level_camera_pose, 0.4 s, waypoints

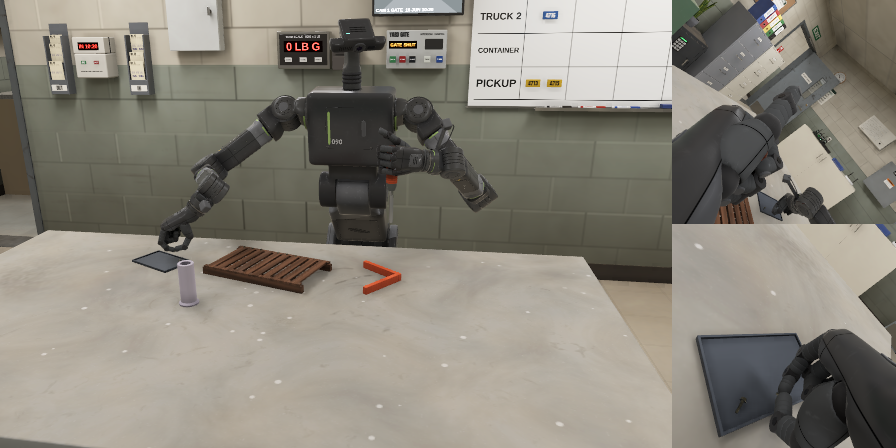R -476 596 1573, -11 99 -1, -98 -11 -17, 0, tips 18 39 106, 20 52 108, 7 45 63, -10 43 56, -22 41 51. L 90 287 1514, -90 -8 42, 41 11 90, 0, tips 68 -94 80, 22 -38 70, 5 -32 59, -11 -31 59, -28 -41 71. Base. Camera 618, 0 31 95, 100 1 0
R381649643489599499402489483000t500500500i500500500m500500500r500500500l500500500 L523572628410492542541511590000t500500500i500500500m500500500r500500500l500500500 B500500500

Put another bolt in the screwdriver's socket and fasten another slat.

R400650647494600497410494456000t500505497i500495498 Lt497499500i501498495m500497496r500497496l500500498
